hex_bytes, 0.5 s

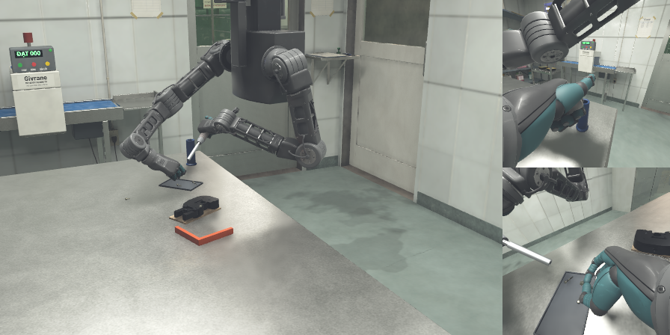R -295 644 1951, 20 74 65, 91 11 -40, 0, tips 18 41 106, 21 54 108, 6 45 63, -10 43 55. L -174 548 2192, 8 72 69, 88 26 -38, 0, tips 67 -94 79, 21 -37 74, 5 -33 67, -11 -32 63. Base. Camera 700, 0 30 95, 100 1 0

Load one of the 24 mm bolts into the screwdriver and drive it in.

800800800800800800FFF8008008008008008008008008008008008006D48577A85D8862789FFF800800800800800800800800800800800800800800800
